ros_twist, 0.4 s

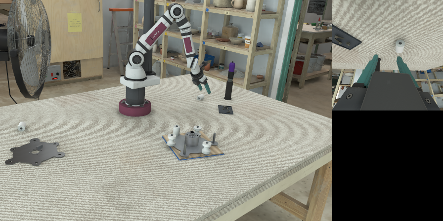R 108 415 839, -14 63 -76, -99 -11 8, 51. Camera 1332 -920 1419, -70 60 -37, 63 77 6

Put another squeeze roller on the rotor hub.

twist: {linear: {x: -0.099, y: 0.020, z: -0.020}, angular: {x: 0.17, y: -0.15, z: 0.30}}
gripper: {position: 0.054}
